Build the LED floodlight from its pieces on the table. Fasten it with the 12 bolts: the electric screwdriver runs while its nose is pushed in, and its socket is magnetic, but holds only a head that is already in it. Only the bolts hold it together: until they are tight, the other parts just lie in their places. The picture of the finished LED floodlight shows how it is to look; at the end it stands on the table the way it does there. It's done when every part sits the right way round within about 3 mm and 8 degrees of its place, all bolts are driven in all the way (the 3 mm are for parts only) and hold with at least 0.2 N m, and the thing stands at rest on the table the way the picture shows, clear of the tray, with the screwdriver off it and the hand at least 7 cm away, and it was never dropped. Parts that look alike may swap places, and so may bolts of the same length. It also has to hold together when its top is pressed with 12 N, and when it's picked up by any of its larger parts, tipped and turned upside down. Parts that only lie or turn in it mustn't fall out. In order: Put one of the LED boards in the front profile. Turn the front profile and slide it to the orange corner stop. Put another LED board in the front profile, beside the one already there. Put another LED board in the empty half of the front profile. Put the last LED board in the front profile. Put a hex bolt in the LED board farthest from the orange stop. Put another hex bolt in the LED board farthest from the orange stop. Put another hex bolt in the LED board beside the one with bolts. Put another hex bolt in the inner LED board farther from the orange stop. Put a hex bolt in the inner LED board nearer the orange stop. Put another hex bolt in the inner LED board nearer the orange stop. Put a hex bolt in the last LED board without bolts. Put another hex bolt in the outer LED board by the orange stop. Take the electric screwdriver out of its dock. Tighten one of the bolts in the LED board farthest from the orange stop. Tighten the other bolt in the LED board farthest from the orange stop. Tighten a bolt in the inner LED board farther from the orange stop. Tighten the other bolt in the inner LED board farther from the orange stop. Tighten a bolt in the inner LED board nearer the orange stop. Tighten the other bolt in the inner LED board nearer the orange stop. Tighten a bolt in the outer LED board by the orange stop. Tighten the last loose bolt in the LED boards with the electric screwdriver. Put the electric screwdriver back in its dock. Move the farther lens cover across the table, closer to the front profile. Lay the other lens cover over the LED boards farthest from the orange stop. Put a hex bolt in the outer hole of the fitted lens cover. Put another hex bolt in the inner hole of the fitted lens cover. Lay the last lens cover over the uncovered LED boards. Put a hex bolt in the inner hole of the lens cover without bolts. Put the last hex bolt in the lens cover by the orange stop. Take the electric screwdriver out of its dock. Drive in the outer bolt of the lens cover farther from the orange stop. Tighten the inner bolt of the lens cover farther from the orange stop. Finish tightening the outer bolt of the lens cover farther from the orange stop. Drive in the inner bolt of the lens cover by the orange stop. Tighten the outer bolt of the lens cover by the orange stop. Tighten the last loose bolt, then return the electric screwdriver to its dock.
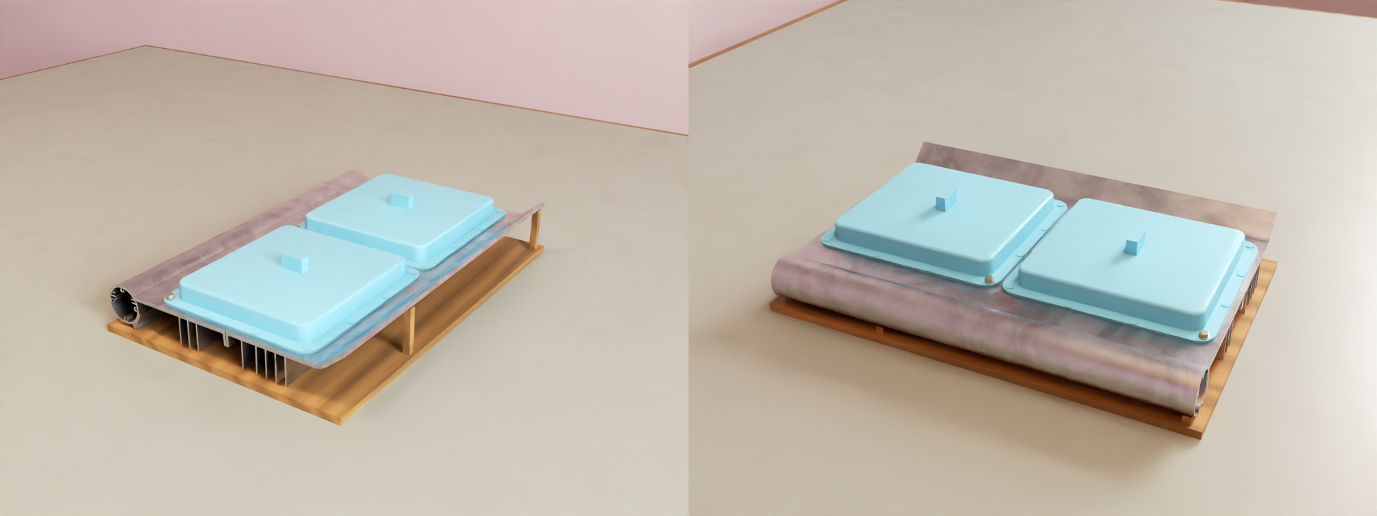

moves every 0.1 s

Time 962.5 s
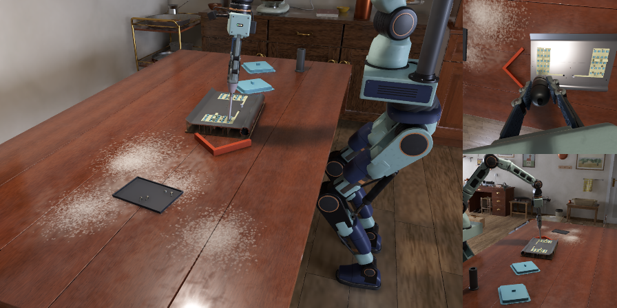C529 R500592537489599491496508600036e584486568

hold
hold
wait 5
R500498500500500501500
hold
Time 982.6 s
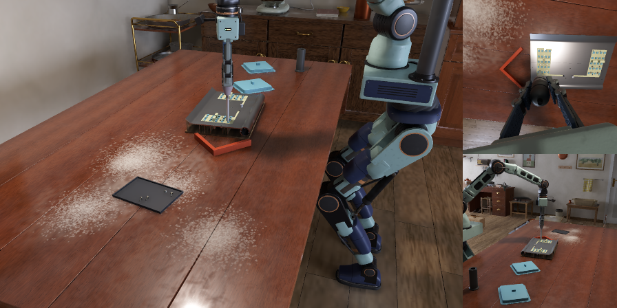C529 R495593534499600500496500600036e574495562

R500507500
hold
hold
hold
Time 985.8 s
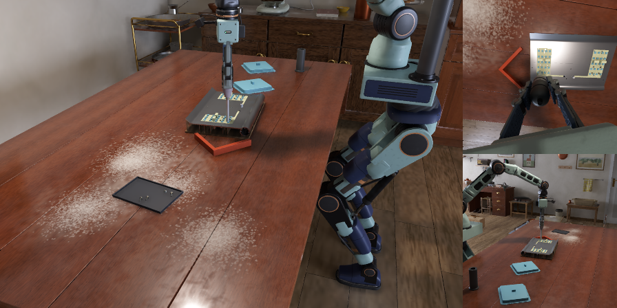C529 R495595534499600499496500600036e574496562

hold
hold
hold
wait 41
R500504500
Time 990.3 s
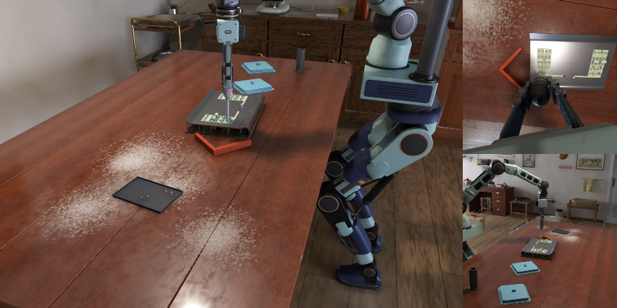C529 R495595534499600500496500600036e574496562

R500500501
R500495501
R500492501
R501486502
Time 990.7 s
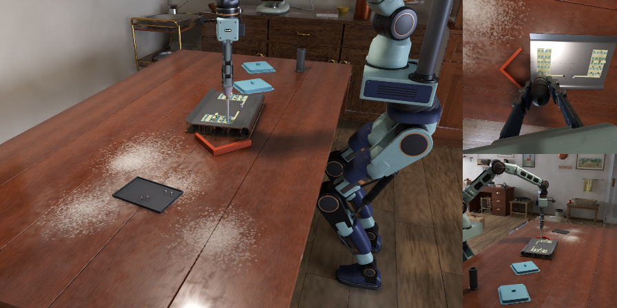C529 R495594534499600499496501600036e574495562

R504481507
R508482515500501500500
R514481527500504500500
R518480538500506500500
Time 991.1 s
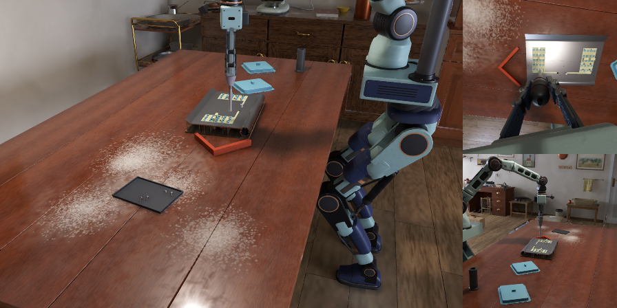C529 R499586541498600500499500600036e580489566

R520481542500507499500
R520484544500507499500
R521487543500507499500
R523489544501507499500
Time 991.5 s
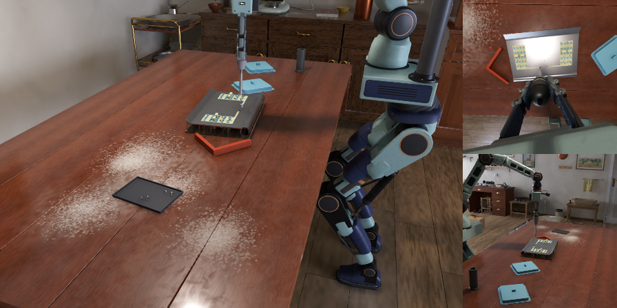C529 R508579559498600499509501600036e592481573

R523490544501507499500
R522490544500507499500
R522489544500508499500
R523490544501508499500
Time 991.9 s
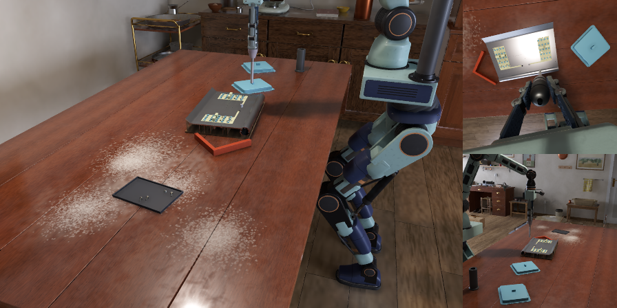C529 R519575578499600499521501598036e603476578

R523491543501507500500
R522492543500507500500
R523492545500507499500
R523492544501507499500
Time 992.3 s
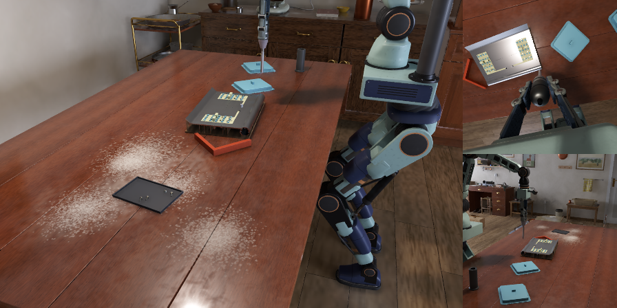C529 R530572597499600499531501595036e612473581

R523492543501507499500
R524492544501507499500
R523493546500508500500
R522495545500508500500
